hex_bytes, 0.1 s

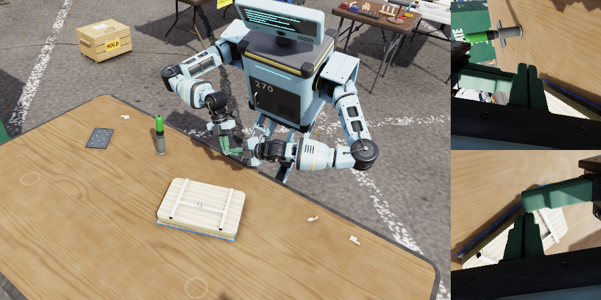R 69 936 1087, 25 87 -43, 81 -43 -40, 2. L 97 951 1094, -81 44 40, 25 86 -43, 1. Base. Camera 1094, 5 65 76, 100 -7 0

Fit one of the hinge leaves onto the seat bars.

800800800800800800D92800800800800800800FFC800800800
